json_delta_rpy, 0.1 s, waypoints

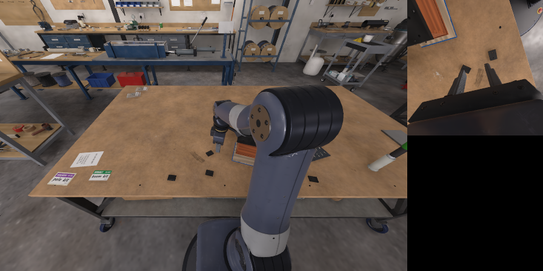R 469 75 166, 0 -1 -100, -96 27 0, 45. Base. Head 0 45. Camera 22 154 698, 70 0 -71, 0 -100 0

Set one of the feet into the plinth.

{"arm": {"position": {"x": -34.2, "y": 31.4, "z": -53.1}, "rotation": {"roll": 0.6, "pitch": 0.7, "yaw": -2.4}}, "base": {"forward": 0.0, "left": -0.2, "turn_left": 0.0}, "head": {"pan": 0.1, "tilt": -0.3}}
